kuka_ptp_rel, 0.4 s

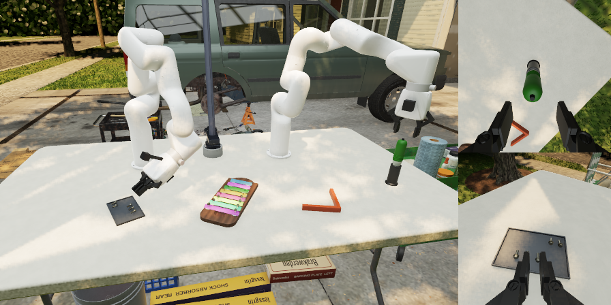R joints 63 10 -25 153 -71 62 154, 394 -307 829, 43 -77 -47, -85 -53 8, 14. L joints -98 15 59 105 -14 68 84, 424 694 999, 0 0 -100, 87 50 0, 60. Camera 1308 -145 1360, -90 16 -41, 17 99 0

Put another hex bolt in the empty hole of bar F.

R: PTP_REL {A1 2.53, A2 5.25, A3 -4.04, A4 0.48, A5 -2.65, A6 -3.83, A7 8.96}
